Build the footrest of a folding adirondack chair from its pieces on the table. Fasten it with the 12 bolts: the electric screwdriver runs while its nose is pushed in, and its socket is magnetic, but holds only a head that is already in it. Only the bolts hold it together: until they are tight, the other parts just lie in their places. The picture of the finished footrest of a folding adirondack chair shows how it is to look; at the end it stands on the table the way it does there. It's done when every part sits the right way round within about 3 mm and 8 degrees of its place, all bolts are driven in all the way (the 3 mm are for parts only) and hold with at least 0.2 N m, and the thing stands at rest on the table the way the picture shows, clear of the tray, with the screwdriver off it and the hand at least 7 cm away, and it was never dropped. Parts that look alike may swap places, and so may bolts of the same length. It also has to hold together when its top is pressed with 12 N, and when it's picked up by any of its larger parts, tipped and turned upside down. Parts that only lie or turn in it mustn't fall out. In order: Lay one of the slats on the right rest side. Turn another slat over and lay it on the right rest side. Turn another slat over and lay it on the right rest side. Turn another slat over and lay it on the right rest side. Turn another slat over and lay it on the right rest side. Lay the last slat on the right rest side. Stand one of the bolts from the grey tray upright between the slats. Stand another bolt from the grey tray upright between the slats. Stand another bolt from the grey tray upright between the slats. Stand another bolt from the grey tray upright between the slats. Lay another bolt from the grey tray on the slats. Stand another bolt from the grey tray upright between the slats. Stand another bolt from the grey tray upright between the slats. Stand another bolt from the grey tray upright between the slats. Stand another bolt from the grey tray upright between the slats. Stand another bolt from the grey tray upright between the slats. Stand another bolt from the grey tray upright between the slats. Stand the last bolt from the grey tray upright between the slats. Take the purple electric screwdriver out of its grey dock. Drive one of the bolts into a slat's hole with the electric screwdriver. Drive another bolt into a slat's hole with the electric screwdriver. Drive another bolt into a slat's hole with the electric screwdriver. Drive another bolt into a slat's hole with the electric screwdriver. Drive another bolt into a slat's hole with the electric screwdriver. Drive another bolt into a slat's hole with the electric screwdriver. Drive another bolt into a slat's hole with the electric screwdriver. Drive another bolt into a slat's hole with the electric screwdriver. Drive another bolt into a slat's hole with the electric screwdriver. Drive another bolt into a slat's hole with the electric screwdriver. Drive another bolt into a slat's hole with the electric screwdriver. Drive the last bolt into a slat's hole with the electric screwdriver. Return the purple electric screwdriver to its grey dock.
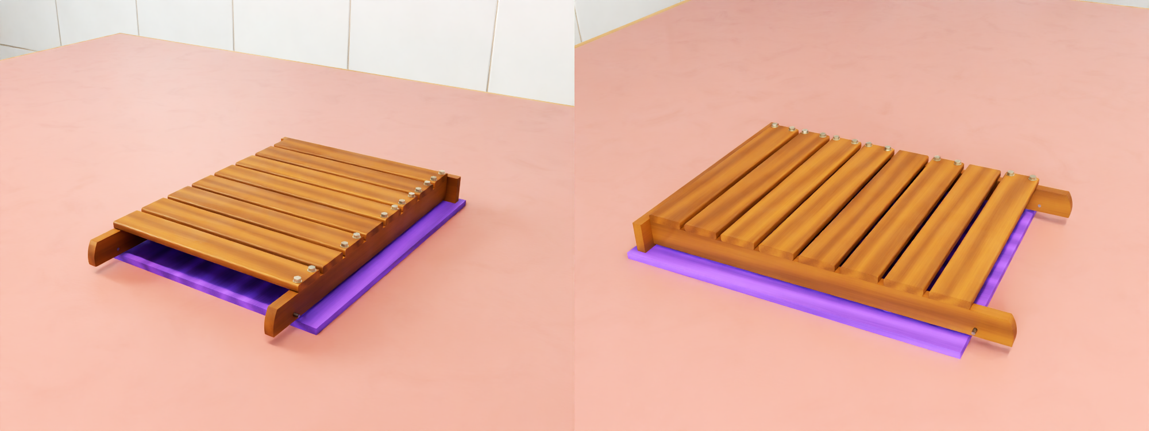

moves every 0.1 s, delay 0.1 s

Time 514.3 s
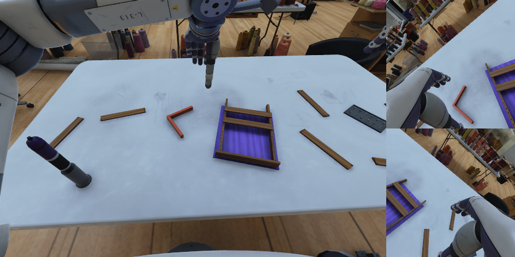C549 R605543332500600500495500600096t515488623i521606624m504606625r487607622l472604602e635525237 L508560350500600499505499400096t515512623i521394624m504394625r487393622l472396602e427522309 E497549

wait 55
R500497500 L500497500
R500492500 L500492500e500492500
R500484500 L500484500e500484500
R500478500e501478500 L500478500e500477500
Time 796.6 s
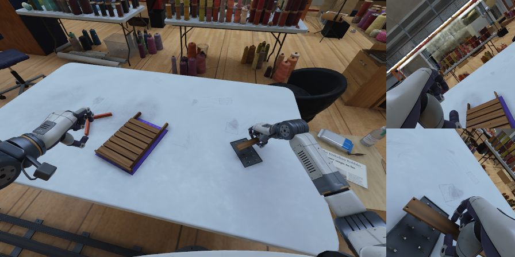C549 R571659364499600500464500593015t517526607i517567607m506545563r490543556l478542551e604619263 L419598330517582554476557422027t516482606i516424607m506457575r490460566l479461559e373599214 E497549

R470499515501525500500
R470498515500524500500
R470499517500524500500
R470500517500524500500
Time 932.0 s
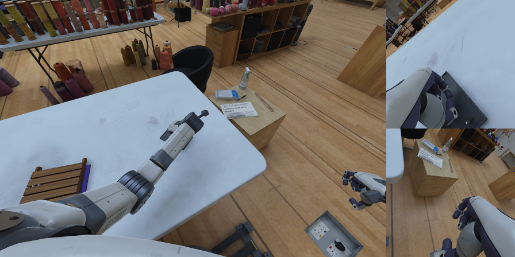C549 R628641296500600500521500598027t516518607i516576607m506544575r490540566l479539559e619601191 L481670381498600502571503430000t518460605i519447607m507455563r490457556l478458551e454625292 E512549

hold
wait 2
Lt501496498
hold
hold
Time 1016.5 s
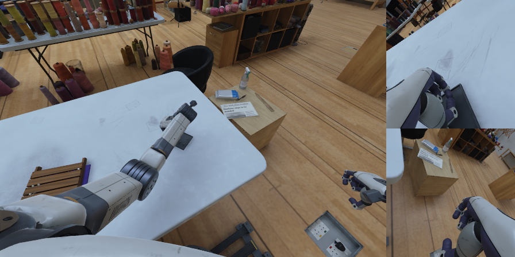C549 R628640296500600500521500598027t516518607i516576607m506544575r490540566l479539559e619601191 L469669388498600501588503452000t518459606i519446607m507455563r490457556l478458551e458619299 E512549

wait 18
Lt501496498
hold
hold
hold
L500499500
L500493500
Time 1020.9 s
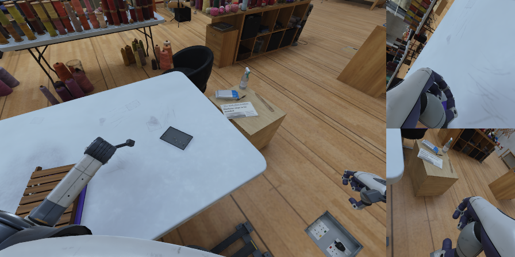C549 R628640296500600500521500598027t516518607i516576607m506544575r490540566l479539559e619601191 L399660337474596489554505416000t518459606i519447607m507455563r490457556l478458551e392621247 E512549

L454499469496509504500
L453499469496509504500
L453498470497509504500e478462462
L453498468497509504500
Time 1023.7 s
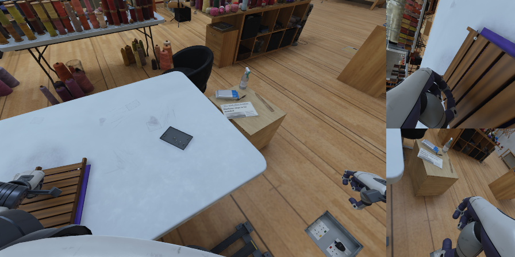C549 R628640296500600500521500598027t516518607i516576607m506544575r490540566l479539559e619601191 L350658305458590489524500403000t518459606i520448606m507455563r490457556l478458551e384598205 E512549

hold
Li501504498
hold
Lt500494497i501505498
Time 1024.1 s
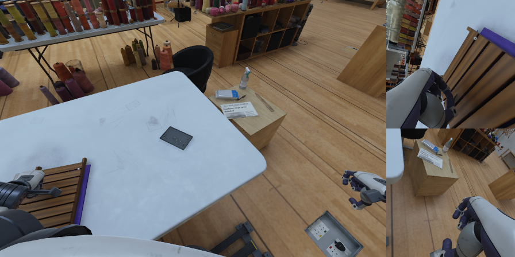C549 R628640296500600500521500598027t516518607i516576607m506544575r490540566l479539559e619601191 L350658305458590489524500403000t518458606i519448607m507455563r490457556l478458551e384598205 E512549

hold
L500502500
L501506501i501505497
L500499500
hold
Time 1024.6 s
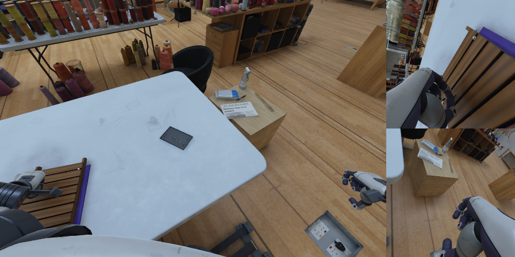C549 R628640296500600500521500598027t516518607i516576607m506544575r490540566l479539559e619601191 L351659305458590489524500403000t518458606i520448607m507455563r490457556l478458551e385598205 E512549

hold
hold
hold
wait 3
L500504500
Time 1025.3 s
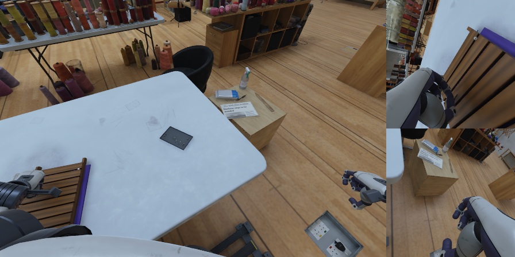C549 R628640296500600500521500598027t516518607i516576607m506544575r490540566l479539559e619601191 L350658305458590489524500403000t518458606i520448607m507455563r490457556l478458551e384598205 E512549

L501513501t500499498i500500499m500501504r500502502l500501501
L502519501t500506500i499494500m499501509r500502507l501502506
L502513500t500510502i499491501m499500508l501502505
Lt500508501i499492501m500500506
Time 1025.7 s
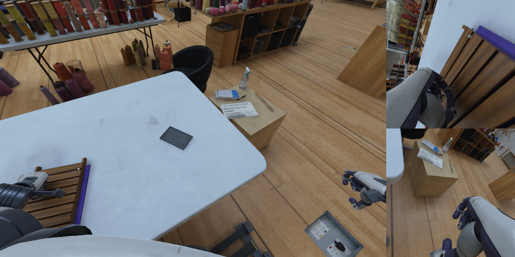C549 R628640296500600500521500598027t516518607i516576607m506544575r490540566l479539559e619601191 L351663305458590489524500403000t518462606i519443607m506456570r490459562l479460556e386601206 E512549

R500500500 Lr500500502l500500502
L500500500t499503500i499499500m500500502r500500502
Lm500500502l500500502
Lt500501500r500500502l500500502
hold
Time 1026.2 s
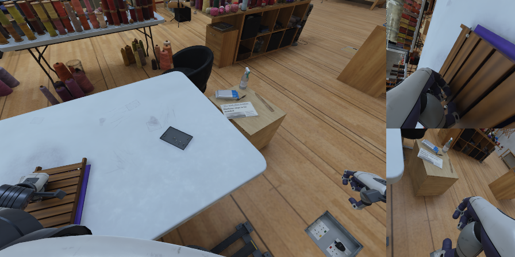C549 R628640297500600500521500598027t516518607i516576607m506544575r490540566l479539559e619601191 L351663305458590489524500403005t517468607i518439608m506456574r490459564l479460558e386601206 E512549

Lt500499500
Ll500501501
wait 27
L500499500t500503500i500498500
L500495500
L498490502500500499500t500501500i500499500
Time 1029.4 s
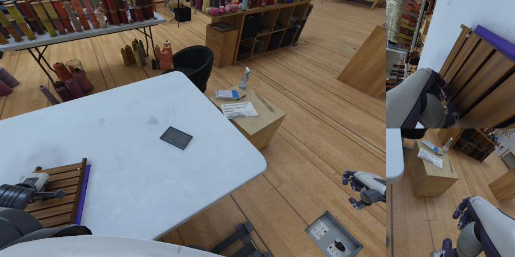C549 R628640297500600500521500598027t516518607i516576607m506544575r490540566l479539559e619601191 L351663305458590489524500403007t517469607i518437608m506456574r490459566l478461560e386600206 E512549

L496485506501500497500i500501500
L489485513502500493500t500495500i500505500e490494509
L479488522503500487500t500495500e487498520
L469491523504500482500i500505500e484496524
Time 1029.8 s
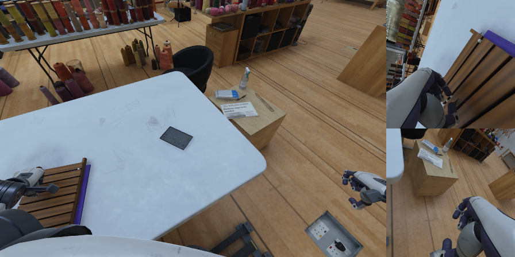C549 R628641297500600500521500598027t516518607i516576607m506544575r490540566l479539559e619601191 L347657310466594491524500403002t517465607i518441608m506456574r490459566l478461560e382598210 E512549

L464493508504500481500i500505500e489495515
L463493487504500483500i501505500e500501502
L467494471504500486500t500501500i501505500
L472495467504500489500t500501499i500502499e506502490
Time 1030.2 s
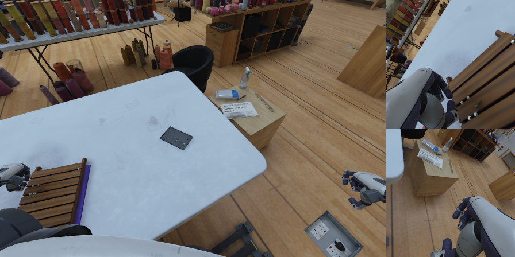C550 R628641296500600500521500598027t516518607i516576607m506544575r490540566l479539559e619601191 L336655309487599496524499403000t517464607i519446608m506456574r490459566l478461560e380597213 E512549

L477497471503500491500t501497498i501504498m500500498r500500499l501499498e507506494
L482498478502500493500t501493497i501506497m500500497r500500497l501499497e508511499
L488499485501500495500i501505497m500500497
L493499491t501495498i501505498m500500497r500500497l501500497
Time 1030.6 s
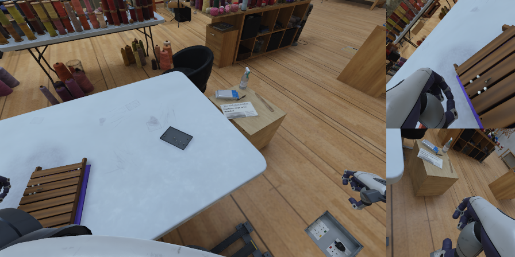C549 R628640296500600500521500598027t516518607i516576607m506544575r490540566l479539559e619601191 L327654298499600500524500403000t518461605i520450607m507456572r490459563l479460557e382600211 E512549

L496500494500500499500t501495498m500500497r500500497
L497501496500500499500m500500497l500500498
Lt500494497i500505497m500500497r500499497l500500498
Lm500500497l500500498
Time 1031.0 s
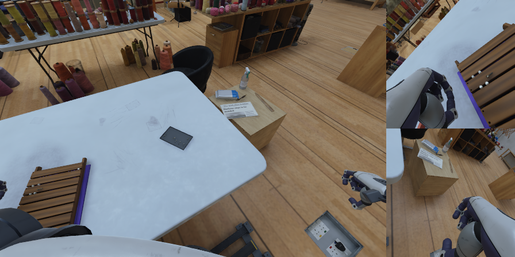C549 R628641297500600500521500598027t516518607i516576607m506544575r490540566l479539559e619601191 L326654297500600500524500403000t518461606i521451607m507456568r490459561l479460555e382600211 E512549

Lm500500497r500499497l500499498
Lm500500497r500499497l500499498
Lm500500497
Lm500499498r500499498l500499499
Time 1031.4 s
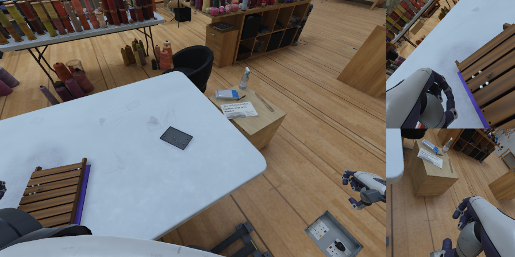C549 R628640297500600500521500598027t516518607i516576607m506544575r490540566l479539559e619601191 L326654297500600500524500403000t517461606i520451607m507456565r490458557l479459552e382600211 E512549

Lr500499499l500499499
Lm500499499
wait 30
L501500501
L504499506t501496498i500502498m500501502r500500502l500500501
L509499512t500499500i499498500m500501506r500503503l501503503
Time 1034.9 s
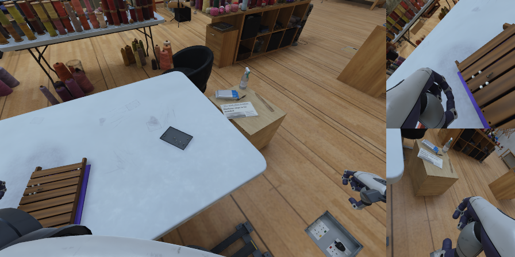C549 R628640297500600500521500598027t516518607i516576607m506544575r490540566l479539559e619601191 L326654297500600500524500403000t517461606i520451607m507455562r490457556l478458551e382600211 E512549

L512499517t500506502i499489501m500503509r500502506l501502507
L513499519t500507502i498489501m500502508l500501504
L510499516t500506500m500500506r500500503l500500503
L507500511r500500502l500500502
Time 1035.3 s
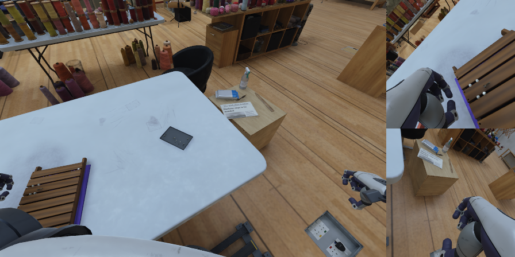C549 R628641297500600500521500598027t516518607i516576607m506544575r490540566l479539559e619601191 L330654302500600500524500403000t517465607i519442608m507458571r490459562l479461556e382600213 E512549

L504500506r500500502
L503500504r500500502l500500502
Lr500500502
Lr500500502
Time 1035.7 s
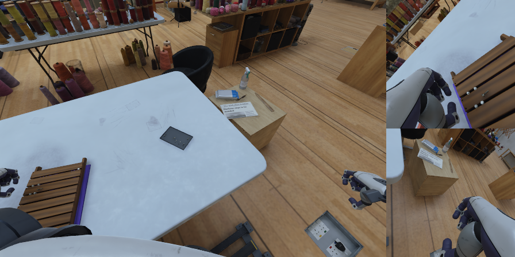C549 R628640297500600500521500598027t516518607i516576607m506544575r490540566l479539559e619601191 L332654306500600500524500403005t517467606i518438608m507457574r490460564l478461559e381601214 E512549

hold
hold
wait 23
L502500501500499500500
L508503501500496500500
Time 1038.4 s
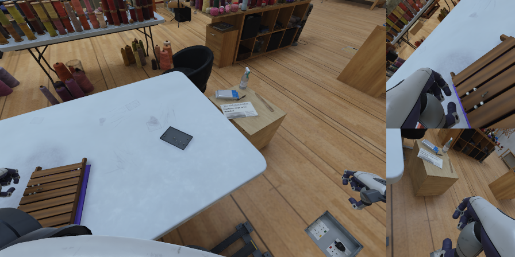C549 R628640297500600500521500598027t516518607i516576607m506544575r490540566l479539559e619601191 L332654306500600500524500403005t517467606i518438608m507457574r490460566l478461559e381601214 E512549

L517507501501493500500i500501499
L527511501502489501500t500497499i500503498m500499499r500500499l501500499
L532511502502488501500t501496498i501505498m500500497r500500497l501500497
L529511502502489501500t501495498i501505498m500500497
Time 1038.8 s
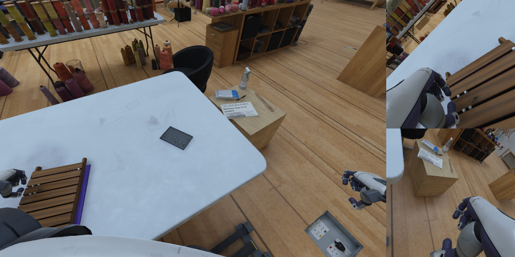C549 R628640297500600500521500598027t516518607i516576607m506544575r490540566l479539559e619601191 L340657306500600502534502406003t517466606i518440607m507457573r490460565l479461559e385603211 E512549

L520510501501492500500t501496499i501504499m500500497r500500497l501500497
L511512501501495500500t500497499i500503499m500500497r500500497l500500498
L505512501500497500500t499503502i499496502m500500502r500500502l500500502
L502512500500499500500m499499503r500499503l500501503
